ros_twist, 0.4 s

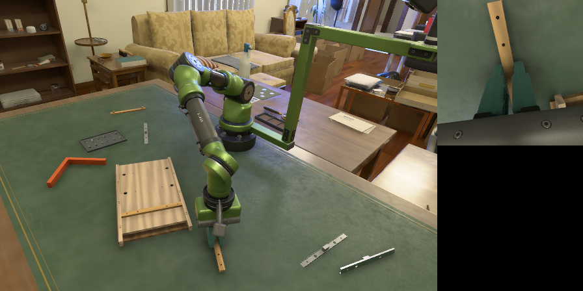R 400 320 785, 0 0 -100, 85 -52 0, 12. Camera 721 629 1331, -60 -60 -53, -73 69 5

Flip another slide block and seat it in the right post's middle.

twist: {linear: {x: 0.000, y: 0.000, z: 0.023}, angular: {x: 0.00, y: 0.00, z: 0.00}}
gripper: {position: 0.000}
